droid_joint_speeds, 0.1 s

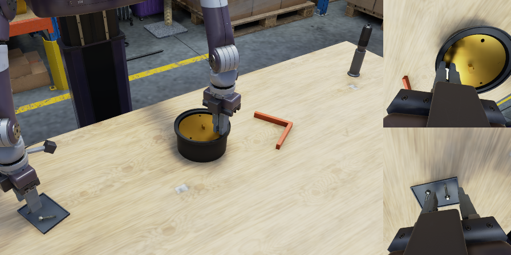R joints 28 86 9 58 0 26 44, 473 -401 801, -1 0 -100, -95 -32 1, 46. L joints -6 82 1 69 0 28 -62, 537 135 854, 1 0 -100, -93 -36 -1, 9. Torso joints 870. Base. Camera 1209 -379 1517, -67 41 -62, 53 85 0

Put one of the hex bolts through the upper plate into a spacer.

[0.00, 0.00, 0.00, 0.00, 0.00, 0.00, 0.00, 0.52, -0.02, 0.01, 0.01, 0.00, 0.00, -0.02, 0.02, 1.00, 0.000, 0.000, 0.000, 0.00]
